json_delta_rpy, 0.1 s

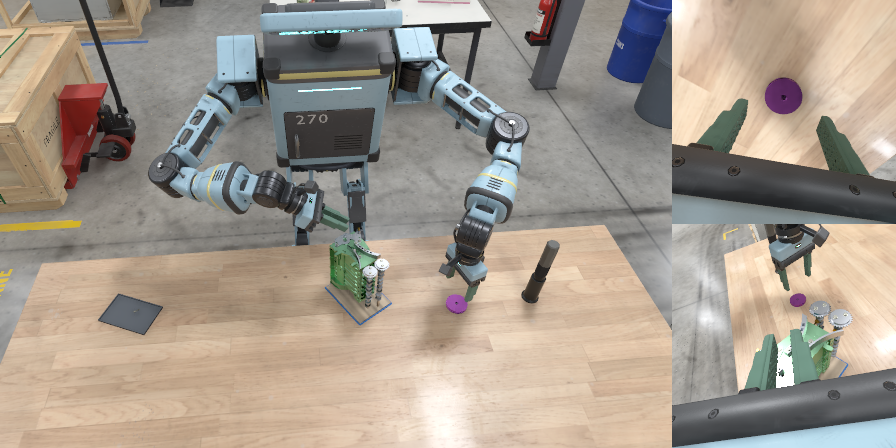R 455 7 271, 15 85 -50, 99 -17 0, 16. L 553 313 102, 0 0 -100, -94 -34 0, 76. Base. Camera 1338 -83 1191, -69 6 -72, 9 100 0

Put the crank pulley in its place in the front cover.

{"left": {"position": {"x": -2.3, "y": 1.8, "z": -12.8}, "rotation": {"roll": 0.0, "pitch": -0.7, "yaw": -0.5}}}
